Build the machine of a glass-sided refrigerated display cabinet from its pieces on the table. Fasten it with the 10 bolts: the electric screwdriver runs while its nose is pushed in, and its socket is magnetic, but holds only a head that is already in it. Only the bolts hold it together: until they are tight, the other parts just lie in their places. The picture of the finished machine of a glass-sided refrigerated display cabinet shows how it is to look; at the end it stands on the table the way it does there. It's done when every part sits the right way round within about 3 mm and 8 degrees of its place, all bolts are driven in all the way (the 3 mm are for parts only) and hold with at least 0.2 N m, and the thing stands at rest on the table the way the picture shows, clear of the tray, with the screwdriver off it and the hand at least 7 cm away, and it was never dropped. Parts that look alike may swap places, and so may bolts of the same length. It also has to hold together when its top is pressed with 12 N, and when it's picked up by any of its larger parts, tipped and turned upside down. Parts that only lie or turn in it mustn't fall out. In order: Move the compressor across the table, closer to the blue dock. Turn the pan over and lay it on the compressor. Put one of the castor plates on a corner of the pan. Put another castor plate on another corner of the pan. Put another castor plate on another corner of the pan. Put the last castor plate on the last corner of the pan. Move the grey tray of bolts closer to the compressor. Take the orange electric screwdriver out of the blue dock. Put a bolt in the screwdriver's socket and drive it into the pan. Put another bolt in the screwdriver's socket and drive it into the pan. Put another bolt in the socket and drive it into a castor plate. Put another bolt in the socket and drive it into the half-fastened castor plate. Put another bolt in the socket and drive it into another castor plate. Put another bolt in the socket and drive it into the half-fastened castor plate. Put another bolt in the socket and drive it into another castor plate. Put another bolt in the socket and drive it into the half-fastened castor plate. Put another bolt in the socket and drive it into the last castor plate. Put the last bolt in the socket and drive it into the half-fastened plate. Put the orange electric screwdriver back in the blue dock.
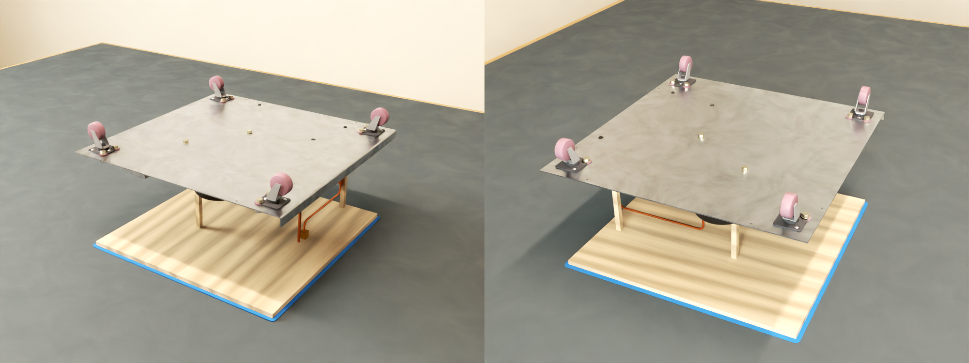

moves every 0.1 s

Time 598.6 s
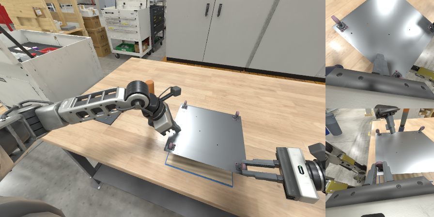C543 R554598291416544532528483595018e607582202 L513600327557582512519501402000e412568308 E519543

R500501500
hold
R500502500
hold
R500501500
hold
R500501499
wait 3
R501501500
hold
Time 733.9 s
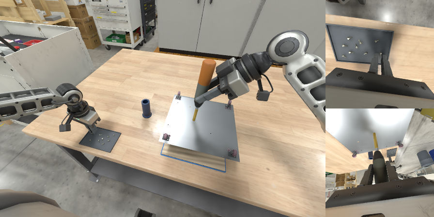C546 R527564332434573516476499403034e598558270 L421622338500600500408500539009e381542283 E516546

R501500500 L500500499500499500500
R501501500 L500500499500497500500
R501503500 L499500500500494500500
R501504500 L499500501500493500500
R501505500 L499500501500494500500
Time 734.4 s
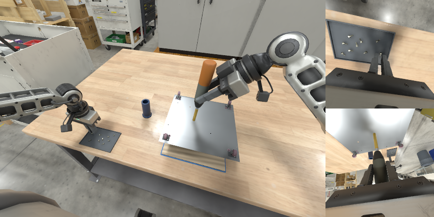C546 R527565332433573516476499403034e598558270 L421622338500600501405500531009e381542283 E516546

R500505500 L500500500500496500500
hold
hold
R500504500 L500500501500500500497
hold
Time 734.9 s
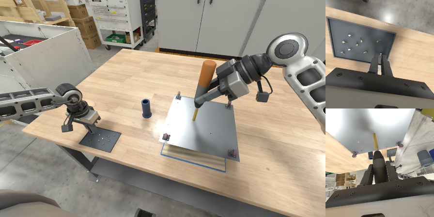C546 R527565332433573516476500403034e598558269 L421622338500600501404500528009e381542283 E516546

hold
hold
hold
R501504500 L500500500500500500497
hold
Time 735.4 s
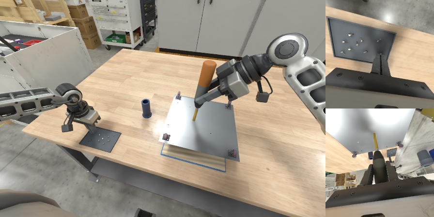C546 R527565332433573516476500403034e598558269 L421622338500600501404500528002e381542283 E516546

hold
R500504500
hold
L500500500500500500505
R500504500
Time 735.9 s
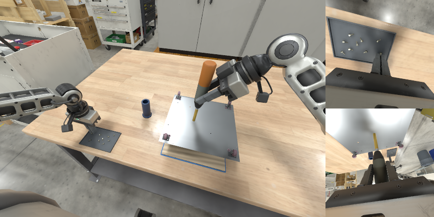C546 R527565332433573516476500403034e598559269 L421622338500600501404500528002e381542283 E516546

hold
hold
R500504500
hold
hold
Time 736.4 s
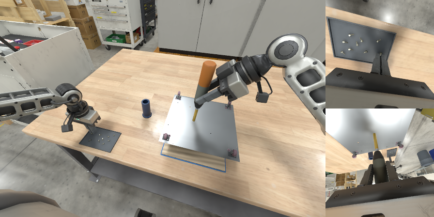C546 R527565332433573516476500403034e598559269 L421622338500600501404500528002e381542283 E516546

R501504500 L500497500
L500492500
R500505500 L500488500
L501487501
L501489501
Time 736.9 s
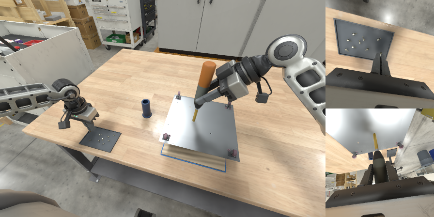C546 R527566332433573516476500403034e598559269 L421617338500600501404500528002e381540282 E516546

R501504500 L500491500
hold
hold
hold
hold
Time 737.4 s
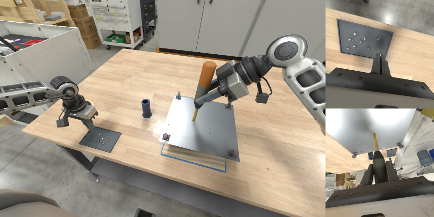C546 R527566332433573516476500403034e598559269 L421615338500600501404500528002e380539282 E516546

R500505500
hold
hold
hold
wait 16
L500500501499500500490
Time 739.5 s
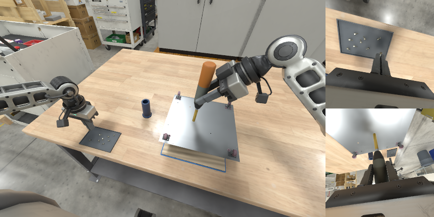C546 R527566332433573516476500403034e598559269 L421615338500600501404500528002e380539282 E516546

R500500500 L503499500498499500500
R498494501 L506498500497497499500
R492488501500499499500 L509496499495494497500
R484480502500498500500 L512495499493492495500
R472478503501497501500 L516493498491490494500
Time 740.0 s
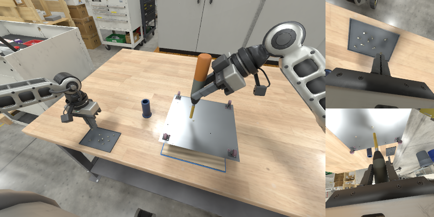C546 R522560332434574514478499402034e596556273 L426613337506599491402507518001e382541284 E516546

R466483505500496501500 L519492497489488494500
R471488504500496501500 L520492497488488494500
R480492503 L520492498488488493500
R486493502501499500500 L521491499488487493500
R486493502501498500500 L521491499488487493500
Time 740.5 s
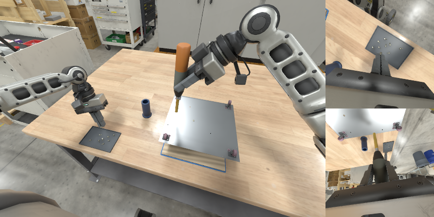C546 R509555334433573511483500401034e587552281 L437608336523594473403521491001e387546290 E516546

R486493502 L521491498489488493500
R486493502500499500500 L521491498489488493500
R487493502500498500500 L521490498488487493500
R486494502 L521490499488487493500
R486494502500499501500 L521491499488487493500
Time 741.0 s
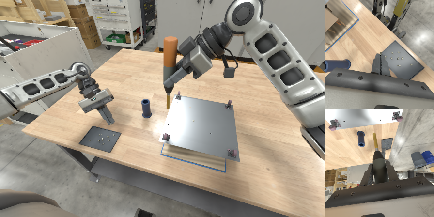C546 R501552336433574509486499401034e581549285 L449603335542582461412528463001e391550294 E516546

R487493502500499501500 L521490499488487493500
R487493501500498500500 L521490500488487493500
R487494502500498500500 L521490500489488493500
R487495502 L521490500489488493500
R489495501501499500500 L521490500488487493500
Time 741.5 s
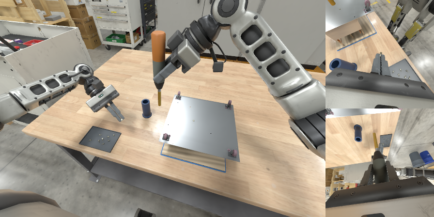C546 R494549337433573507489499401034e575546288 L460598335562565457428527437001e394553295 E516546

R490495501 L521490500488487493500
R490495501500498501500 L521490500488487493500
R489495501 L521490501488487493500
R490495502500499500500 L521490501489487493500
R491496501 L521490501489487493500
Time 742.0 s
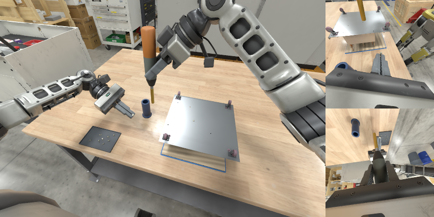C546 R489547337432573505492499400034e570543290 L471593336578548461447519418001e394556294 E516546

R493498501500499500500 L520489502488487492500
R494499501 L520489502488488492500
R495498501 L519490502489488493500
R494498501 L517491501490489495500
R494499500500499500500 L513493501492491496500
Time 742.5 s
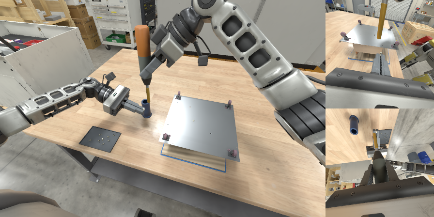C546 R485547338432573504493499400034e566542291 L482587337592529473471504404001e394559291 E516546

R496501500 L509494502494494496500
R499502500 L507496501496495497500
R500503500 L504498500
R500502500
R500502500
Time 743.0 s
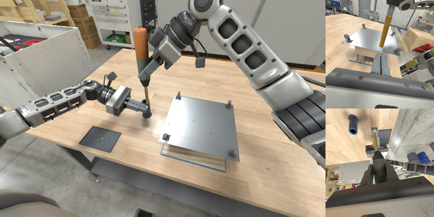C546 R484548338432574504493499400034e565543291 L485585337594525477476500403001e394560290 E516546

R500503500
hold
R500500500
hold
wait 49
R499501499
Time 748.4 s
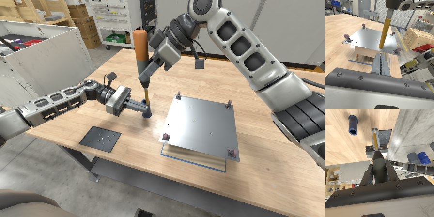C546 R484549338432574504493499400034e565543291 L485585337594525477476501403001e394560290 E516546

R498503498
R498504498500499500500
R498503498 L500499500
R499503498
R499502499501500500500
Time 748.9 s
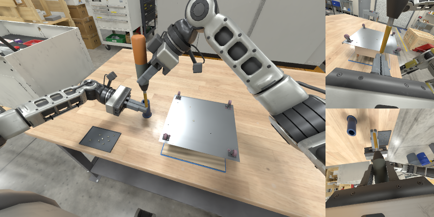C546 R483552337433574503494499400034e565545291 L485585337594525477476500403001e394560290 E516546

R500501500
R500501500
R501502500
R501503500
R500498500
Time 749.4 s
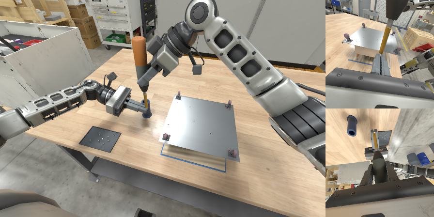C546 R483553337432573504494500400034e565546290 L485586337594526477476500403001e394560290 E516546

hold
hold
hold
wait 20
R501500499500502501500
R501500499500505501500
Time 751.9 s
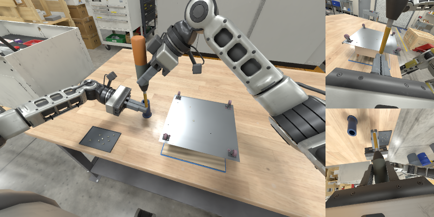C546 R483552337432574505493500400034e566546290 L485585337594525477476501403001e394560290 E516546

R501500499500510500500
R500500500500514500500
R500500500499517500500
R501500501499518500500
R501500500500517500500
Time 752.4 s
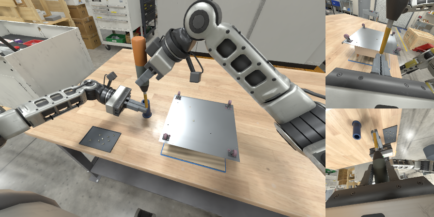C546 R483552338435574521470500405034e569548289 L485585337594525477476500403001e394560290 E516546

R501500500500518500500
R500500501499518500500
R500499501499518501500
R500499500500518501500
R500499499500518500500
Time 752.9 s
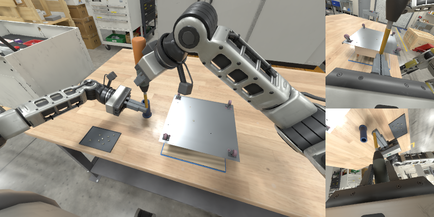C546 R483553338446573541439500421034e569548289 L485585337594525477476501403001e394560290 E516546

R500499500499517500500
R501499500499517501500
R501499500499518501500
R501499499499518501500
R500499499499518500500
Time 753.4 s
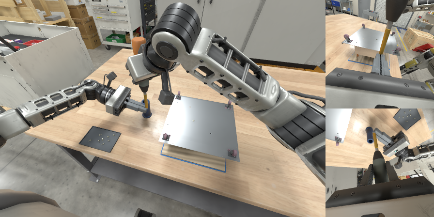C546 R484553338465573558414500449034e564547290 L484585337594525477476501403001e394560290 E516546

R500499499499517500500
R500499499499515501500
R500499499499511501500
R500500499499507501500
hold
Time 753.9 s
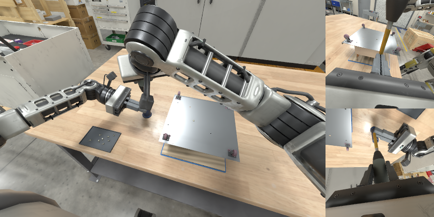C546 R484553339481573565404500471034e558545291 L484585337594525477476501403001e394560290 E516546

hold
hold
hold
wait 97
L500500500500500500514
L500500500500500500507
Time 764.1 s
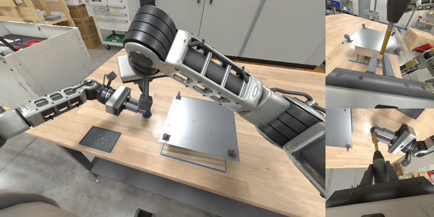C546 R484553338480574564404499472034e558546291 L484585337594525477476501403015e394560290 E516546

L500500500500500500497
hold
hold
hold
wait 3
R501494500 L495500501
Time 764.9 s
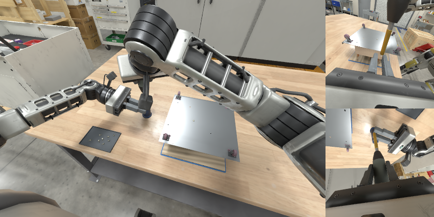C546 R484553338480574564404499471034e558546291 L484585337594525477476501403013e394560290 E516546

R503488499 L488500502500500501500
R510487496500497499500 L481501502502501504500
R519490492501494499500 L478504501503502507500
R530497490501492500500e535505494 L480508500505502511500
R536503487500491500500 L482512498506503514500
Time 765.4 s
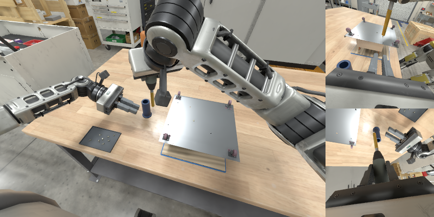C546 R492549336476574563407500464034e566545290 L475587338590536477474502403013e390556289 E516546

R539505485499490500500 L483513497506504515500
R540505484500489500500 L483513496506504516500
R541505485500488500500 L483513496507503516500
R542506485500488500500 L482513496507503516500
R541505485500489500500 L482513497507504516500
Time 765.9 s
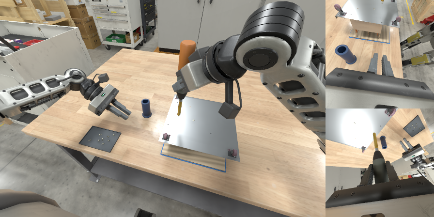C546 R514552327463574557416500445034e591552278 L465594336574563477467505406013e386549288 E516546

R541505485500489500500 L482513497507504516500
R539505485500490500500 L482512497507504516500
R537505486500490500500 L482512496507504516500
R531505488500492500500 L482513496506503516500
R525506491500494500500 L481512497506503516500
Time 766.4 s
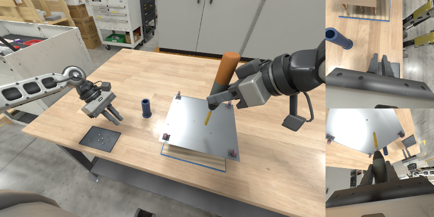C546 R533554320454573550427500432034e609556259 L456600334552583482459506409013e384545287 E516546

R516508494499496500500 L481512498507504516500
R509510497499497500500 L481511498507504516500
R505511499 L481511497506504516500
R502510499 L481510498507503516500
R500506499 L482510498507503515500
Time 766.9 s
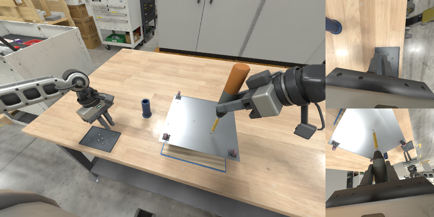C546 R540560318451574546431500427034e612558252 L445607333521598492451504413013e383543286 E516546

L483509498506503514500
L486510498504503512500
L489511499503502509500
L493513499502501506500
L497514499502501503497
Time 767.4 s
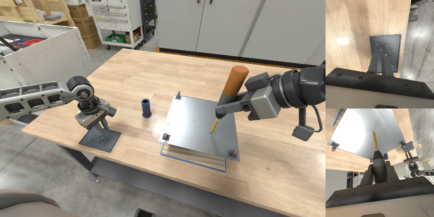C546 R540561318451574546431500427034e612558251 L438612333502600499447500415013e384544286 E516546

L499514500
L499512500500500501500
L500507500
hold
hold
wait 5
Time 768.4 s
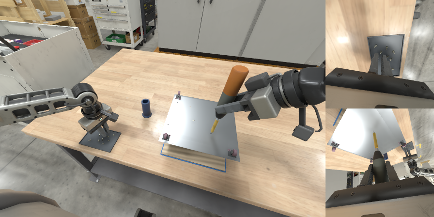C546 R540561318451574546431500427034e612558251 L438618332499600500446500416009e385546287 E516546

hold
hold
hold
hold
hold
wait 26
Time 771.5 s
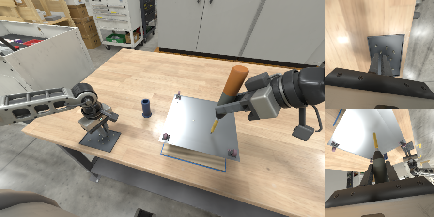C546 R540561318451574546431500427034e612558251 L438618332499600500446500416009e385546287 E516546

hold
hold
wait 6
R501499500
R501500501501500500500
R501502501
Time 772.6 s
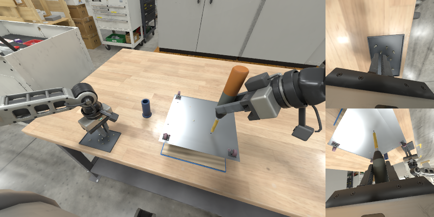C546 R540561318451574547431500427034e612558251 L438618332499600500446500416009e385546287 E516546

R501503501
R501502500
R500502500
R500502500
R500502500
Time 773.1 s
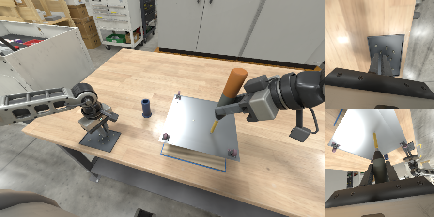C546 R540563319451573547431500427034e613559250 L437618332499600500446500416009e385546287 E516546

R500499500
hold
R500499500
hold
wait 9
R499499499
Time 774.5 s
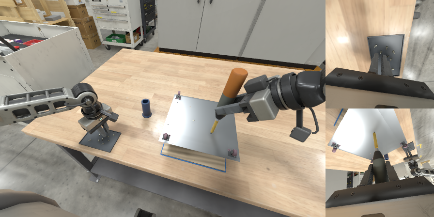C546 R540563318451574547431500427034e613559250 L438618332499600500446500416009e385546287 E516546

hold
R499500500
hold
R499500500
hold
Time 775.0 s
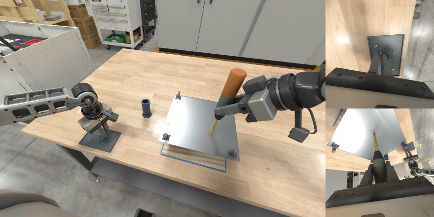C546 R540563318451574547431500427034e612559251 L438618332499600500446500416009e385546287 E516546

R500499499
R501500498
hold
R501500500
hold
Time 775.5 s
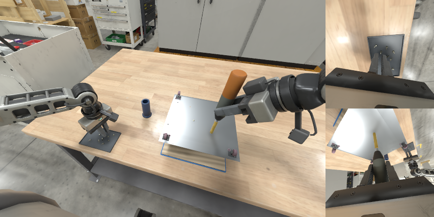C546 R540564318451573547431500427034e613559250 L437618332499600500446500416009e385546287 E516546

R501500501
hold
R500500501
R499500500
R499500500501500500500
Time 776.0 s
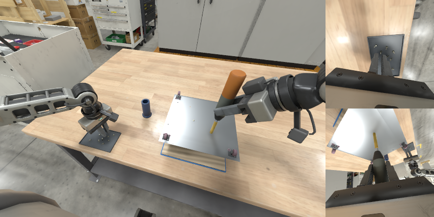C546 R540564318451574546431500427034e612559250 L438618333499600500446500416009e385546287 E516546

R500500499
hold
hold
hold
hold
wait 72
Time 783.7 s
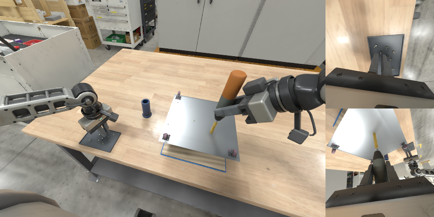C546 R540564318451573547431500427034e613560250 L438618332499600500446500416009e385546287 E516546

L500502500
L499504500
L499505500
L499505500
L500504500
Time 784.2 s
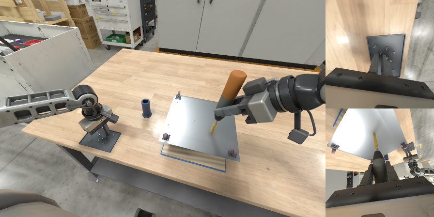C546 R540564318451573547431500427034e613560250 L437620333499600500446500416009e385547287 E516546

L500503500
L500503500
L500504500
L500504500
L500504500
R500499500 L500500500
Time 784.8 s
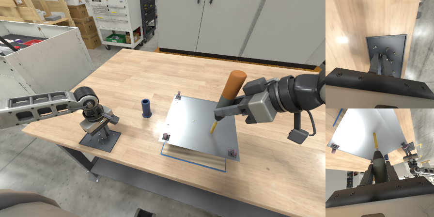C546 R540564318451573547431500427034e613560250 L437622333499600500446500416009e385547287 E516546

hold
hold
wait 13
R500501499 L499500501
hold
R500503499 L500500500500500500497
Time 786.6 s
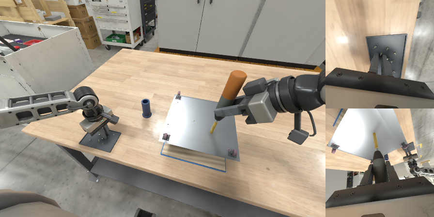C546 R540564318451573547431501427034e613560249 L437622333499600500446500416009e385547287 E516546

hold
R500504500
R500504500 L500500500500500500497
R501504500
hold
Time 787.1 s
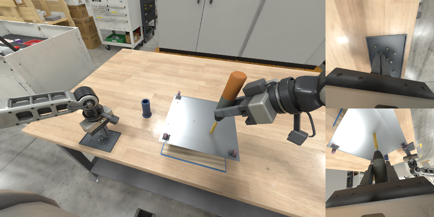C546 R540564318450573547431501427034e613560249 L437622333499600500446500416001e385547287 E516546

R500504500
hold
R500504500 L500500501500500500505
hold
L500500500
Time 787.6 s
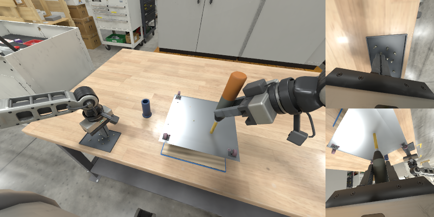C546 R540565318450573547431501427034e613560249 L437622333499600500446500416002e385547287 E516546

hold
hold
L500498500
R500504500 L500494500
L500490501
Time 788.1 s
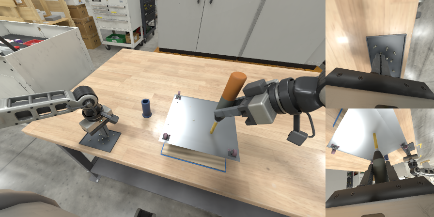C546 R540565318450573547431500427034e613560249 L437621333499600500446500416002e385547287 E516546

L500487500
R500504499 L500487499
L500490500
L500494501
R500504500
